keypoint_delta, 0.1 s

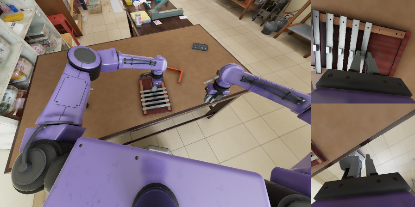R 307 531 314, 0 100 0, 100 0 -4, 19. L -17 596 447, -17 98 -3, -19 -1 98, 19. Base. Camera 643, 0 88 48, 100 0 0

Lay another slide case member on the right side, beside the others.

R500500500 L471486502494499498506501502 B500500500
